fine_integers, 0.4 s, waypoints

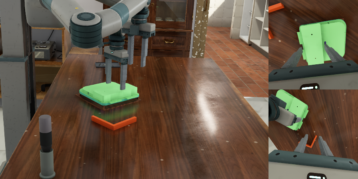R 448 -345 233, 0 1 -100, 85 -52 -1, 46. L 364 -197 89, 0 0 -100, -61 79 0, 96. Base. Camera 344 -1870 654, 6 94 -33, 100 -5 4
44762,-34472,23317,-27336,-15329,-18,4631,36370,-19685,8852,10068,-29724,-5,9561,0,0,0

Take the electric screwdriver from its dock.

44220,-35929,23487,-27710,-14752,-100,4631,36323,-19604,10372,10067,-29717,-23,9561,7,0,0
